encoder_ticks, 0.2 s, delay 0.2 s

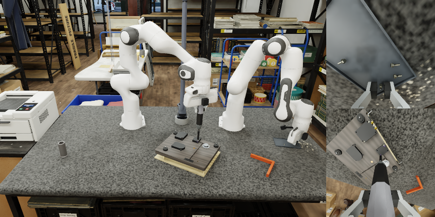R joints 6 1 49 126 -2 52 32, 363 81 282, 3 1 -100, -42 91 0, 32. L joints -63 21 4 151 -10 8 -8, 283 706 22, 0 0 -100, -67 75 0, 11. Camera 1585 -92 879, -90 -3 -44, -3 100 0
2122,2056,2610,3482,2025,2642,2411,32,1332,2288,2091,3768,1936,2143,1960,11

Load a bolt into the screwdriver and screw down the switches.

2123,2061,2609,3489,2020,2633,2415,22,1338,2301,2086,3763,1934,2133,1963,11
